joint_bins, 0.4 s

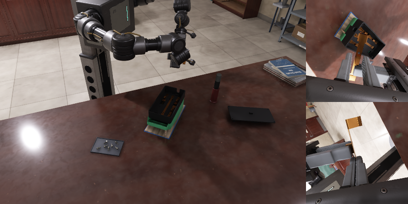R joints 93 30 -96 78 -61 57 -48, 526 -102 275, -44 72 -54, 13 -55 -83, 0. L joints 104 12 -101 96 -47 6 29, 544 -73 278, 13 -55 -83, 44 -72 54, 22. Torso joints 728. Base. Camera 916 -1203 922, -33 70 -64, 91 42 0

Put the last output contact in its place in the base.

128 128 128 128 128 128 128 0 127 129 129 129 129 127 128 0 128 128 128 128
